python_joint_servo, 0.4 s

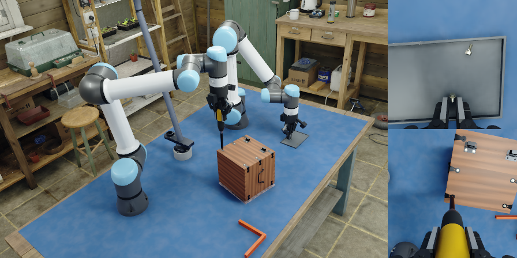R joints 36 -8 91 83 90 129, 329 -59 391, -1 -1 -100, 100 -5 0, 29. L joints -26 -1 146 145 90 148, 403 440 28, -1 0 -100, -10 -99 0, 8. Camera 1166 -1089 1183, -59 60 -54, 75 65 -10
right.servo_j([0.629, -0.138, 1.587, 1.446, 1.573, 2.252])
right.gripper.move(0.029)
left.servo_j([-0.456, -0.020, 2.545, 2.524, 1.572, 2.584])
left.gripper.move(0.008)

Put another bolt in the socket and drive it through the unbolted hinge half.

right.servo_j([0.629, -0.138, 1.585, 1.444, 1.573, 2.252])
right.gripper.move(0.020)
left.servo_j([-0.456, -0.017, 2.546, 2.528, 1.572, 2.584])
left.gripper.move(0.003)
